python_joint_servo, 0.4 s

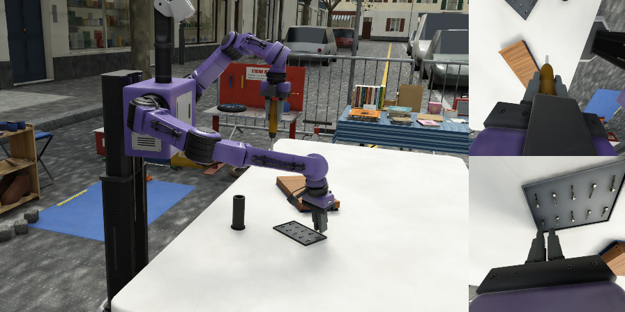R joints 81 40 86 63 72 78 133, 653 -268 796, 16 17 -97, -73 69 -1, 10. L joints 139 -1 59 73 -2 -100 -13, 467 -56 1091, 0 0 -100, -98 19 0, 29. Torso joints 689. Base. Camera 610 -1597 1392, -17 95 -28, 98 19 3
right.servo_j([1.419, 0.695, 1.506, 1.102, 1.260, 1.359, 2.326])
right.gripper.move(0.010)
left.servo_j([2.434, -0.021, 1.033, 1.280, -0.041, -1.754, -0.231])
left.gripper.move(0.029)
torso.move(0.689)
base.move(0.000, 0.000, 0.000)

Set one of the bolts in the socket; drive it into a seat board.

right.servo_j([1.389, 0.691, 1.506, 1.089, 1.264, 1.326, 2.328])
left.servo_j([2.436, -0.020, 1.033, 1.280, -0.040, -1.755, -0.230])
left.gripper.move(0.000)
